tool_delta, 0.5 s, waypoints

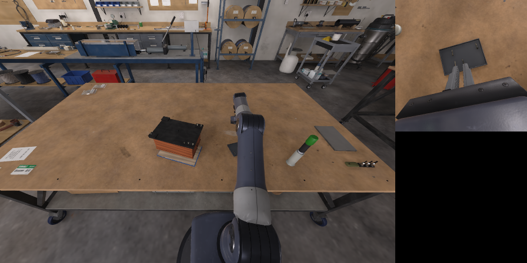R 277 617 583, 10 83 -55, -96 -7 -28, 12. Base. Head 0 45. Camera 698, 0 71 70, 100 0 0

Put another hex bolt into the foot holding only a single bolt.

R501474546503508511500 B500500500
